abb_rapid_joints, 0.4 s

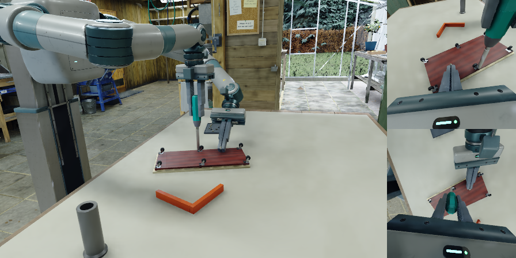R joints 80 18 -85 99 -100 94 7, 574 -14 918, 0 -1 -100, 96 -28 1, 28. L joints 69 27 -100 73 -45 37 -79, 661 -11 792, 0 -80 -61, -100 0 0, 2. Torso joints 719. Base. Camera 882 -897 1156, -33 89 -30, 94 33 -5
T_ROB_R: MoveAbsJ [79.7,17.6,-84.7,98.9,-99.9,94.1,6.6], vmax, fine, tool0;
T_ROB_R: g_MoveTo 28.1;
T_ROB_L: MoveAbsJ [69.4,27.4,-99.7,73.3,-44.9,37.0,-79.4], vmax, fine, tool0;
T_ROB_L: g_MoveTo 1.6;
Set_torso [719.1];
Set_base [0.0,0.0,0.0];

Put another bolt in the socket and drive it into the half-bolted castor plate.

T_ROB_R: MoveAbsJ [79.9,17.7,-84.4,99.0,-99.4,94.1,6.5], vmax, fine, tool0;
T_ROB_R: g_MoveTo 0.2;
T_ROB_L: MoveAbsJ [69.3,27.1,-100.1,72.9,-45.3,36.6,-79.1], vmax, fine, tool0;
T_ROB_L: g_MoveTo 0.0;
Set_base [0.0,0.1,0.0];
